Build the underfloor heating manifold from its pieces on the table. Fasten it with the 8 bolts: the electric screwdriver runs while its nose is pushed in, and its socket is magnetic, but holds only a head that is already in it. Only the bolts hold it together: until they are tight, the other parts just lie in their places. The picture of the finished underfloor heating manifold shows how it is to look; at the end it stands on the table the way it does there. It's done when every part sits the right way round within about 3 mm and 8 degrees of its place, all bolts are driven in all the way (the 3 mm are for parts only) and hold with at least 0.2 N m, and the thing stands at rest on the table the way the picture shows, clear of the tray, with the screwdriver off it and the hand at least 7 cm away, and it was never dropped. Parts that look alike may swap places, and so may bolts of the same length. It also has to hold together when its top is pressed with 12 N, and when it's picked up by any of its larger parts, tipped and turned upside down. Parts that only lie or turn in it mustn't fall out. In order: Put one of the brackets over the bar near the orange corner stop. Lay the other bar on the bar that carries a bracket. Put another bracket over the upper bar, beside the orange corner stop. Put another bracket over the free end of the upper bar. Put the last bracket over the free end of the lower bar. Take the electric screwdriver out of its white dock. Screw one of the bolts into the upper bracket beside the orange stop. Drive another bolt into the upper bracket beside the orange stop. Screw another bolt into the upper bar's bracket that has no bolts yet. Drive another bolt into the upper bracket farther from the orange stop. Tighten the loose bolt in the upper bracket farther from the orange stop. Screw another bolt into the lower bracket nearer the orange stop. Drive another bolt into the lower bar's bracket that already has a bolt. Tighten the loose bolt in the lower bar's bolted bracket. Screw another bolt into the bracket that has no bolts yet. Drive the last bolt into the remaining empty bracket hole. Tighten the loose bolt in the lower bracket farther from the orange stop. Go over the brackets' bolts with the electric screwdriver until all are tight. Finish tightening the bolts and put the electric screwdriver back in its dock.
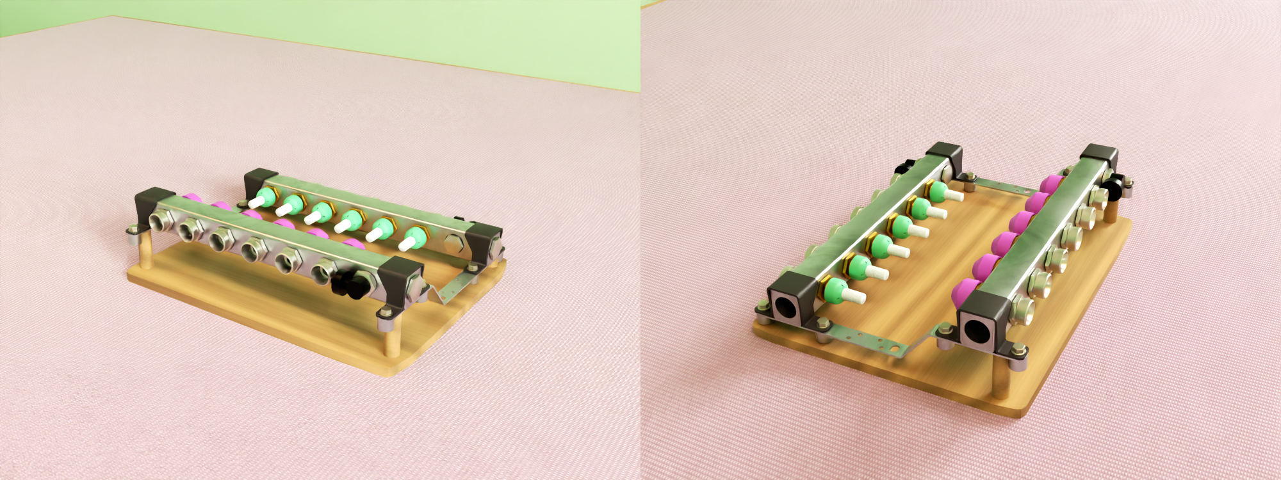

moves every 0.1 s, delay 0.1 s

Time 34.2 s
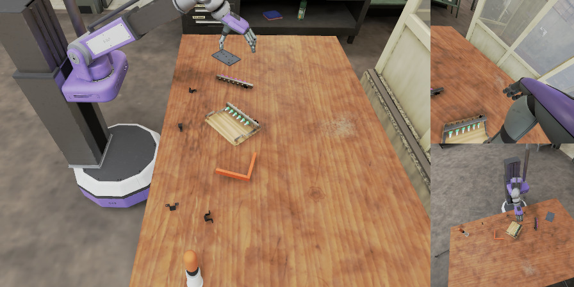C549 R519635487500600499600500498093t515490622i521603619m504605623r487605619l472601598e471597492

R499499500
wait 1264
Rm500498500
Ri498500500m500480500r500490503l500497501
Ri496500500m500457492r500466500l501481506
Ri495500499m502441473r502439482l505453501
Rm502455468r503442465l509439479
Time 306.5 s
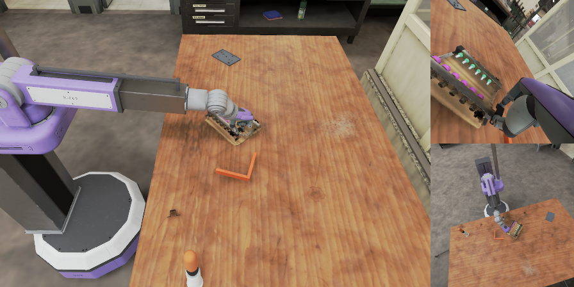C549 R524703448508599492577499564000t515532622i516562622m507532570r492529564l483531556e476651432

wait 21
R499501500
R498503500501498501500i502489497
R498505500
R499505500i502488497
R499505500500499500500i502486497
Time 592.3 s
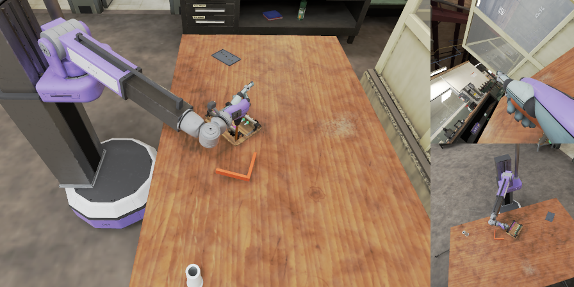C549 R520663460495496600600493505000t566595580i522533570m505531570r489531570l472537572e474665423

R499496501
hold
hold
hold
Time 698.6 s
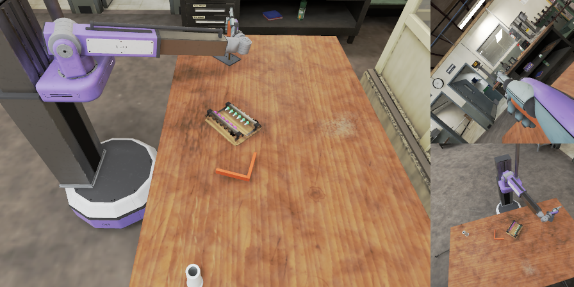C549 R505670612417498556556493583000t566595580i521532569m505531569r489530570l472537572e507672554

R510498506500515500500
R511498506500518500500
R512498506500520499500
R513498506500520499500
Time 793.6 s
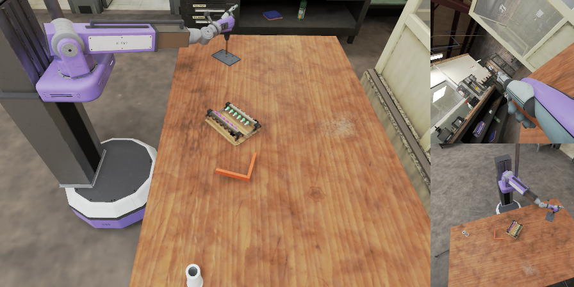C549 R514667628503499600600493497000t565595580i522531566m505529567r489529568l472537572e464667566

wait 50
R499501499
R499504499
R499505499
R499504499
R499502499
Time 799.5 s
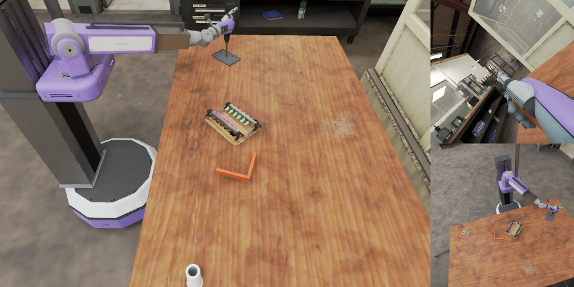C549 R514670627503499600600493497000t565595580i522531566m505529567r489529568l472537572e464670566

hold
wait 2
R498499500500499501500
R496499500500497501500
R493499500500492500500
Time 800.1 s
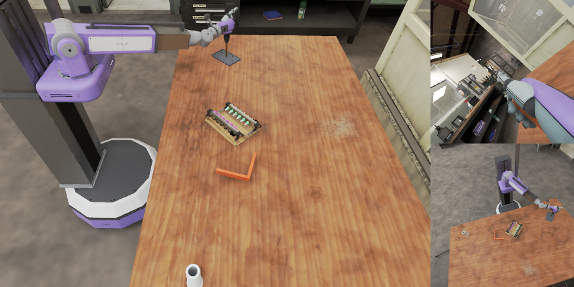C549 R513670627501499600600494499000t565595580i522531566m505529567r489529568l472537572e464670566

R490499500500488500500
R487499500500485500500
R485499500500483500500
R484499499500481500500
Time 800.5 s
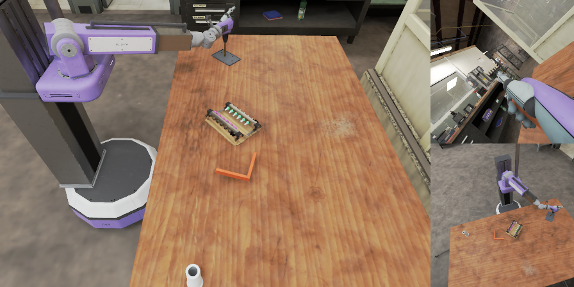C549 R508670628482499598598494518000t565595580i522531566m505529567r489529568l472537572e468670562

R484499498500480500500
R485498497500481500500
R485498497500481500500
R485498497500481500500
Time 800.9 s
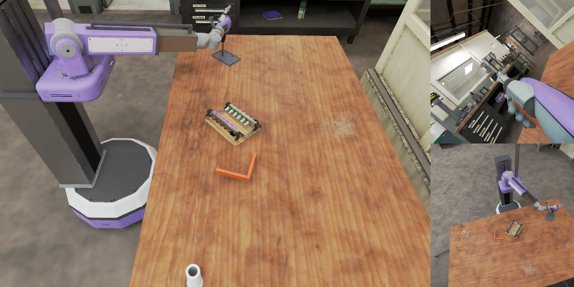C549 R501670627457499590590494543000t565595580i522531566m505529567r489529568l472537572e475670560

R486498496500481500500
R486498496501481500500
R486498496501480500500
R486499495500480500500
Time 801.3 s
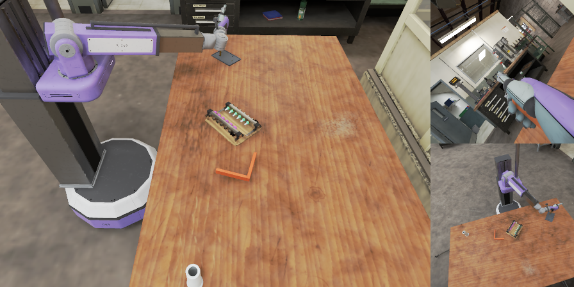C549 R494670625435499576576494565000t565595580i522531566m505529567r489529568l472537572e483670560

R487499495500481499500
R487499494500481499500
R487498494500481500500
R488498494500481500500
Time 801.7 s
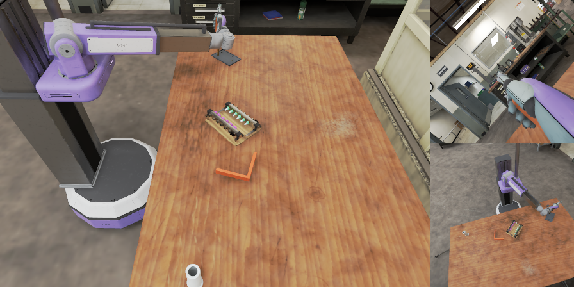C549 R488670623417499556556495583000t565595580i522531566m505529567r489529568l472537572e491670562

R488498494501481500500
R489498494501481500500
R489498494501481500500
R491499494500483500500
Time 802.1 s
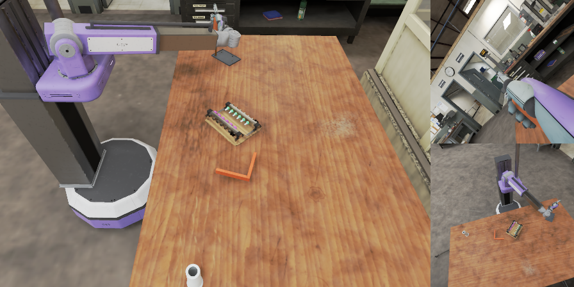C549 R483670620406499533533495594000t565595580i522531566m505529567r489529568l472537572e499671567

R493498495500486500500
R493498497501491500500
R493498499501495500500
R493499500
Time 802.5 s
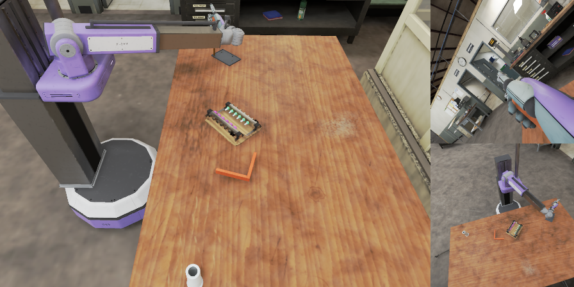C549 R480670618402499519519494598000t565595580i522531566m505529567r489529568l472537572e501671571

R493499500
R494498500
hold
hold
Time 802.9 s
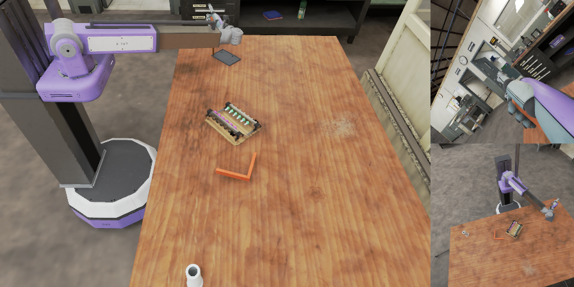C549 R479670618402499519519494598000t565595580i522531566m505529567r489529568l472537572e500670571

hold
hold
hold
hold
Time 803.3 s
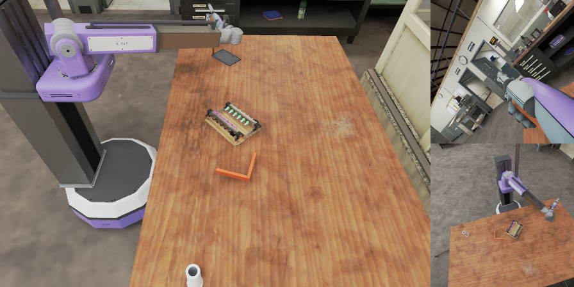C549 R479670618402499519519494598000t565595580i522531566m505529567r489529568l472537572e500670571

hold
R499498499
R500497499
R500495499
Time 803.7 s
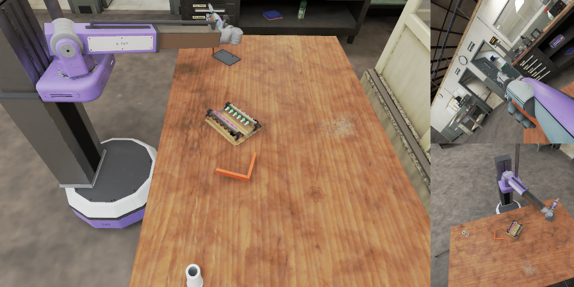C549 R479670618402499519519494598000t565595580i522531566m505529567r489529568l472537572e500670571

R500493499
R502491501499502501500
R506491504498505503500
R511494509496510505500
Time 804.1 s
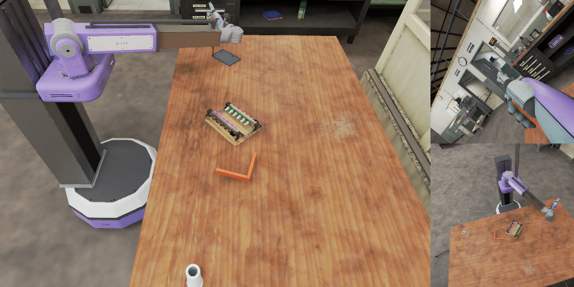C549 R481667619402497522522496597000t565595580i522531566m505529567r489529568l472537572e500669571

R515496512495513507500
R518498513493515508500
R521499513492516509500
R522499512493516509500
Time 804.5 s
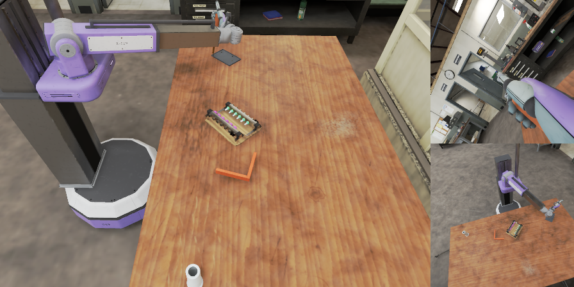C549 R490666626411488543542510590000t565595580i522531566m505529567r489529568l472537572e499669569

R522500512493516509500i500501494
R523501511492516509500
R523502511492516509500
R523502509492516509500
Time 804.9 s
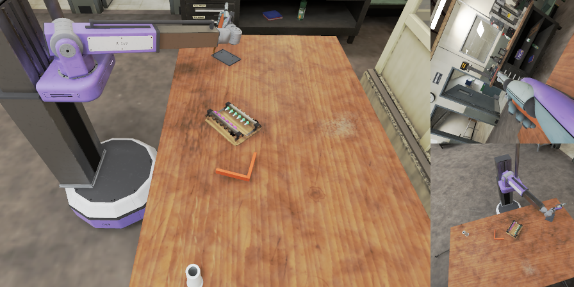C549 R499667631422483560556523579000t565595580i522531566m505529567r489529568l472537572e498668568

R523503508492517509500
R523505505492517509500
R523506504492517509500
R523507502492516509500
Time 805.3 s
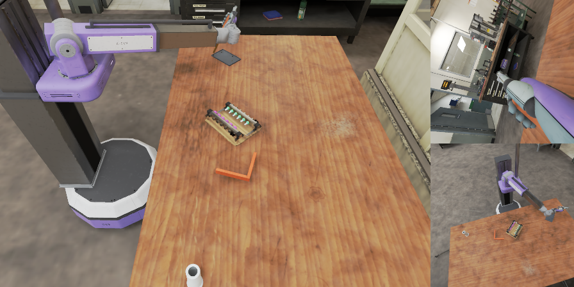C549 R510670635440481578568539562000t565595580i522531566m505529567r489529568l472537572e496667568

R522507501492516509500
R523508499491516509500
R523509498491516510500
R523510496491516510500
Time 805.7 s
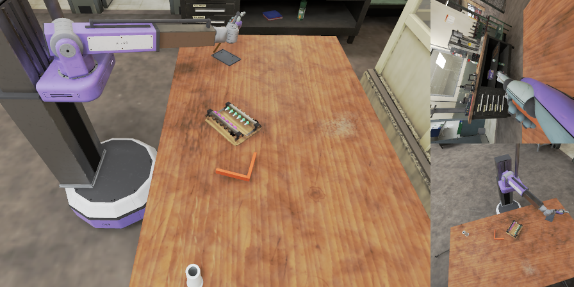C549 R520674635461483591573554541000t565595580i522531566m505529567r489529568l472537572e494666568

R521509495492516509500
R520510493492517509500
R519511491491517509500
R518511489491516510500
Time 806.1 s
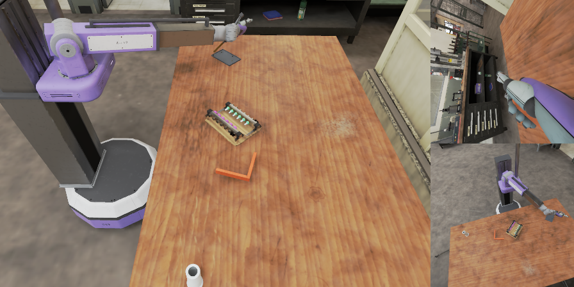C549 R530679633484490598572567519000t565595580i522531566m505529567r489529568l472537572e493665568

R518511488491516510500
R517512487492516510500
R515512486492516509500
R512513484491516509500
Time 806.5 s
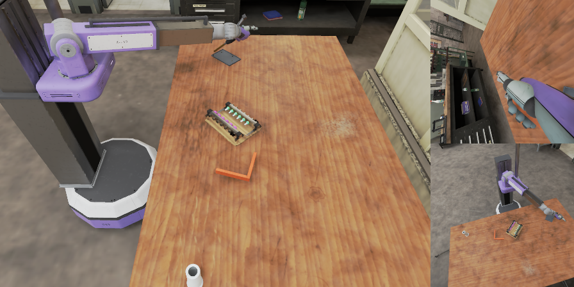C549 R538685628507499600564577496000t565595580i522531566m505529567r489529568l472537572e491663568

R511513483491516510500
R509512482492515510500
R508511484493514508500
R505509488494510506500
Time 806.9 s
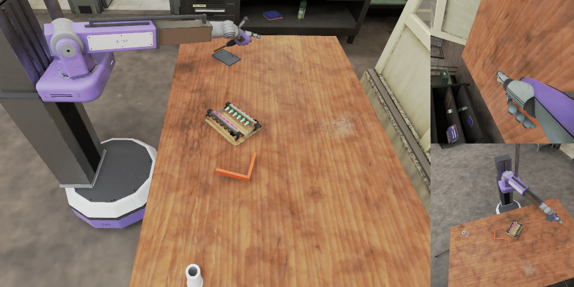C549 R544691621526511596552582477000t565595580i522531566m505529567r489529568l472537572e490661569

R502506493496506504500
R500502497
hold
hold
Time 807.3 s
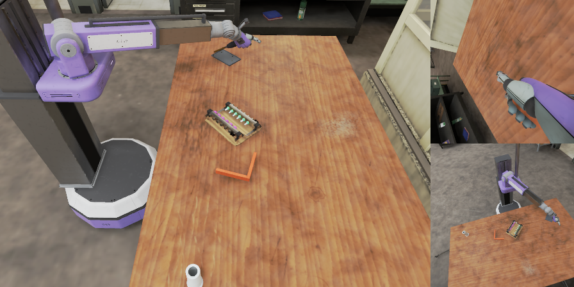C549 R545694620531514594548583472000t565595580i522530566m505529567r489529568l472537572e490662570

hold
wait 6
R499498499499500502500
hold
R500498499500500501500
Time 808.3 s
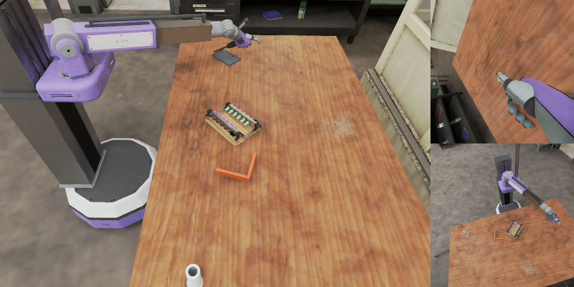C549 R545694620531515594547583471000t565595580i522530566m505529567r489529568l472537572e490661570

hold
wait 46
R499499498
R499500495499502500500
R499502491499504500500
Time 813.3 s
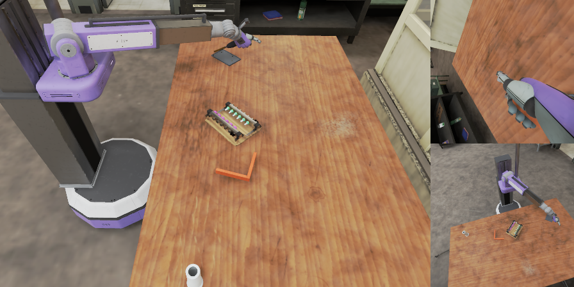C549 R545694619531515594547583471000t565595580i522530566m505529567r489529568l472537572e490662570

R498504487499506501500
R498505486500507501500
R499504488500507500500
R500502492499505500500
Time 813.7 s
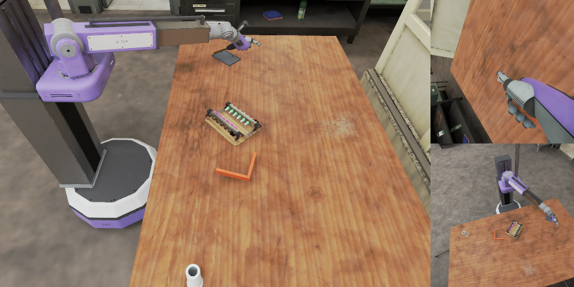C549 R545696614539515591545583467000t565595580i522530566m505530567r489529568l472537572e487664568

hold
hold
R499498499500500501500
hold
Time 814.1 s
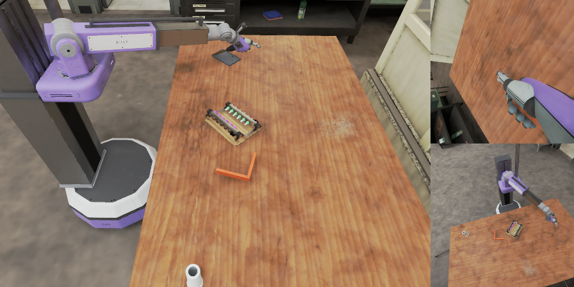C549 R545697613542515590544583465000t565595580i522530566m505530567r489529568l472537572e486664568

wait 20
R498499500
R497500500
R497501500
R497501500
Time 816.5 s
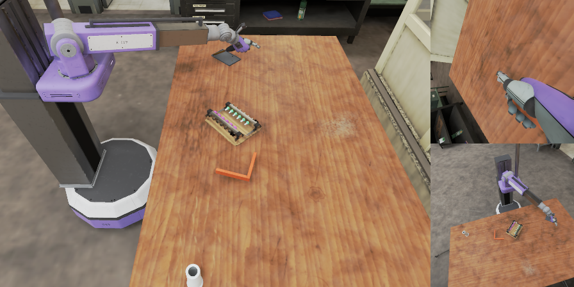C549 R545698613542515590544583465000t565595580i522530566m505530567r489529568l472537572e486665568

R498501500
R499500499
R500500499
R500500499
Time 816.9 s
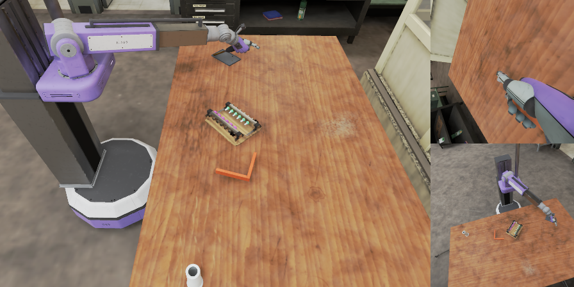C549 R545699614542515590544583465000t565595580i522530566m505530567r489529568l472537572e485666568

R499500499
R498500500
hold
hold
R498499500
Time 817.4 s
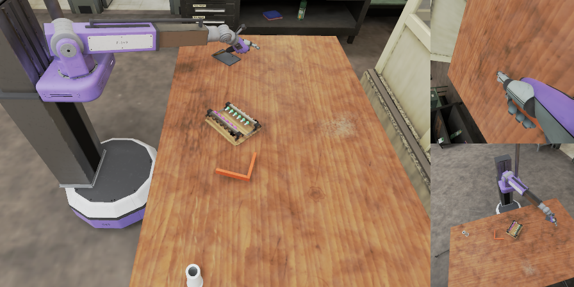C549 R545699614541515590544583466000t565595580i522530566m505530567r489529568l472537572e486666568

R497498500
hold
R497497500
R497497500
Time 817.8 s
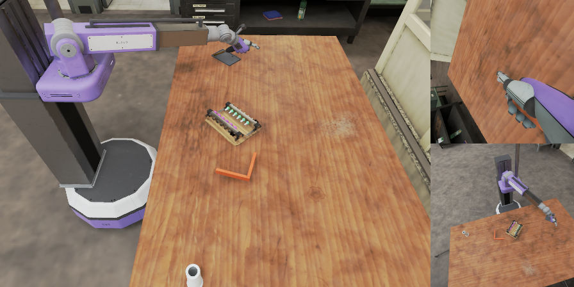C549 R544699614541516590544583465000t565595580i522530566m505530567r489529568l472537572e486665568

R497497500
R499496499
R501495497
R502493497
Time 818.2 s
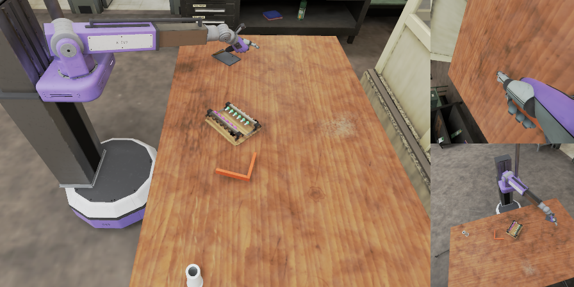C549 R544698614542515590544583465000t565595580i522530566m505530567r489529568l472537572e485665568

R502491497
R501492498
R500495499
hold
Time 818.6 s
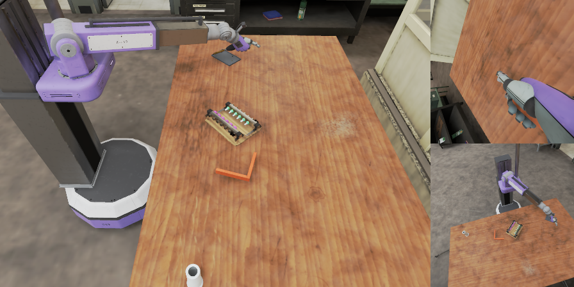C549 R545696614542515590544583465000t565595580i522530566m505529567r489529568l472537572e486663568

hold
hold
hold
hold
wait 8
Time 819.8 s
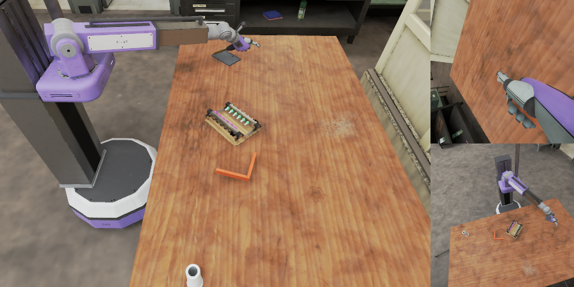C549 R545696614542515590544583465000t565595580i522530566m505529567r489529568l472537572e486663568

hold
hold
hold
hold
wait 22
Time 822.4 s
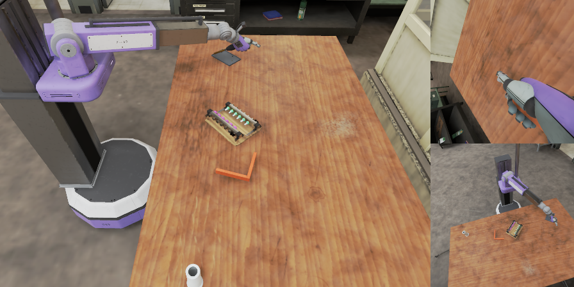C549 R545696614542515590544583465000t565595580i522530566m505529567r489529568l472537572e486663568

hold
hold
hold
hold
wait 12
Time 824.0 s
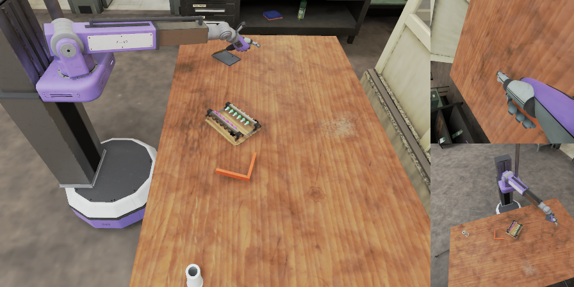C549 R545696614542515590544583465000t565595580i522530566m505529567r489529568l472537572e486663568

hold
hold
hold
hold
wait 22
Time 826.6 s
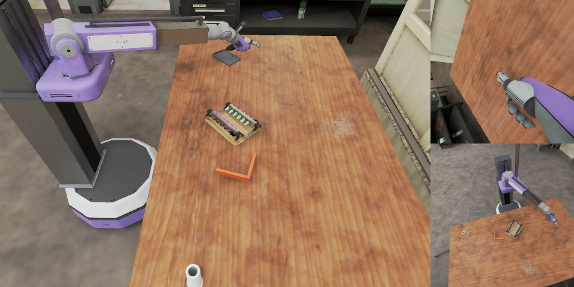C549 R545696614542515590544583465000t565595580i522530566m505529567r489529568l472537572e486663568

hold
hold
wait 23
R499497498
R500495494500500500500
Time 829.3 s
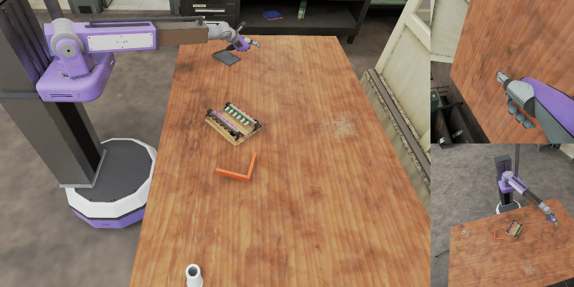C549 R545696614542515590544583465000t565595580i522530566m505529567r489529568l472537572e486663568

R502493488499499498500
R504488478499497496500
R506483469499496494500
R508479459499496491500
